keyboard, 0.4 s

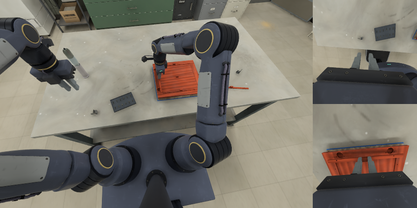R 18 618 528, -1 100 1, -13 -1 99, 17. L -349 407 286, 0 100 -1, 99 0 15, 23. Base. Camera 689, 0 89 46, 100 0 0

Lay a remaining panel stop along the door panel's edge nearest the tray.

R> d4 f14 w1 x17
